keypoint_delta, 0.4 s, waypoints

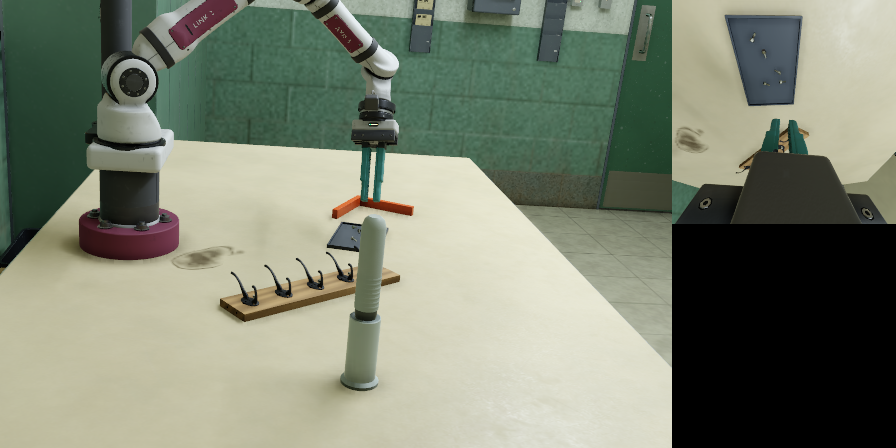R 94 393 1411, -1 90 -43, 96 -11 -25, 11. Camera 1252, 2 31 95, 100 -8 0

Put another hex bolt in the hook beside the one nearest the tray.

R490569596498455432500461445
